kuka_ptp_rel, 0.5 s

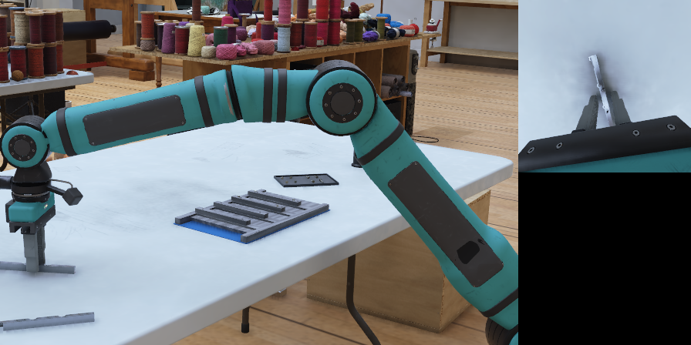R joints -35 35 69 0 76 6, 820 531 18, -1 -1 -100, -48 88 0, 25. Base. Camera -322 1526 572, 54 -81 -25, -83 -56 2

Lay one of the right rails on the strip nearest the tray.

PTP_REL {A1 -0.02, A2 0.09, A3 -0.09, A4 -0.07, A5 0.10, A6 0.03}
GRIP(0.0)
